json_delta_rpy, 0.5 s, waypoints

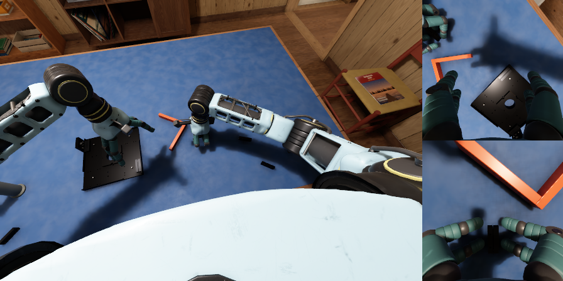R 430 -31 761, 0 12 -99, 100 1 0, 24, tips 19 -20 109, 19 20 109, -19 20 109, -19 -20 109. L 380 175 900, -15 -15 -98, -71 70 0, 112, tips 19 66 131, 19 -66 131, -19 -66 131, -19 66 131. Base. Camera 114 -13 1358, 43 -10 -90, -22 -97 0

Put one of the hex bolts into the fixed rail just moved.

{"right": {"position": {"x": 0.3, "y": -0.9, "z": 12.3}, "rotation": {"roll": 0.0, "pitch": 0.0, "yaw": 0.3}, "grip": 0.23, "thumb": {"thumb_x": 0.0, "thumb_y": -1.1, "thumb_z": 0.0}, "index": {"index_x": 0.0, "index_y": 1.1, "index_z": 0.2}, "middle": {"middle_x": 0.0, "middle_y": 1.4, "middle_z": 0.1}, "ring": {"ring_x": 0.0, "ring_y": -1.3, "ring_z": -0.2}}, "left": {"position": {"x": 0.1, "y": 0.1, "z": -0.1}, "rotation": {"roll": 0.1, "pitch": 0.0, "yaw": 0.0}, "thumb": {"thumb_x": 0.0, "thumb_y": 0.1, "thumb_z": -0.1}, "ring": {"ring_x": 0.0, "ring_y": 0.2, "ring_z": -0.1}}, "base": {"forward": 0.0, "left": 0.1, "turn_left": 0.0}}
